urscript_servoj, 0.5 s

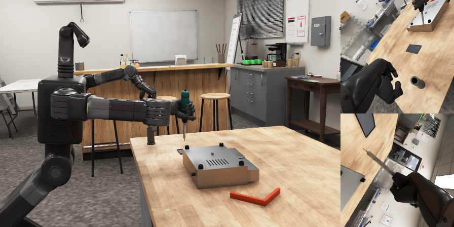R joints 90 17 -95 108 1 -81 12, 586 5 985, 86 -46 -21, 48 88 2, 0, tips 37 65 102, 20 34 73, 5 32 73, -9 28 70, -21 27 69. L joints 110 93 -92 108 103 -65 -16, 420 434 964, 0 -1 -100, -87 49 0, 4, tips 17 -33 107, 18 -61 108, 6 -43 74, -10 -40 66, -21 -39 59. Torso joints 226. Base. Camera 179 -1571 1303, 17 97 -19, 98 -18 -4
servoj([1.5728, 0.3039, -1.6612, 1.8875, 0.0100, -1.4199, 0.2076]) # right
rq_move(255) # right
set_thumb([0.037, 0.065, 0.102]) # right
set_index([0.020, 0.034, 0.073]) # right
set_middle([0.005, 0.032, 0.073]) # right
set_ring([-0.009, 0.028, 0.070]) # right
set_little([-0.021, 0.027, 0.069]) # right
servoj([1.9147, 1.6261, -1.6118, 1.8764, 1.7902, -1.1405, -0.2838]) # left
rq_move(245) # left
set_thumb([0.017, -0.033, 0.107]) # left
set_index([0.018, -0.061, 0.108]) # left
set_middle([0.006, -0.043, 0.074]) # left
set_ring([-0.010, -0.040, 0.066]) # left
set_little([-0.021, -0.039, 0.059]) # left
set_torso([0.226])
set_base([0.000, 0.000, 0.0000])

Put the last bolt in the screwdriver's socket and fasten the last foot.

servoj([1.6629, 0.3535, -1.6936, 1.9822, 0.1221, -1.4898, 0.0168]) # right
set_thumb([0.034, 0.072, 0.098]) # right
set_index([0.022, 0.045, 0.053]) # right
set_middle([0.005, 0.044, 0.056]) # right
set_ring([-0.010, 0.042, 0.050]) # right
set_little([-0.023, 0.040, 0.048]) # right
servoj([1.9154, 1.6250, -1.6110, 1.8745, 1.7912, -1.1425, -0.2826]) # left
set_index([0.018, -0.060, 0.108]) # left
set_middle([0.006, -0.044, 0.073]) # left
set_little([-0.021, -0.040, 0.059]) # left
set_base([0.000, 0.000, 0.0003])
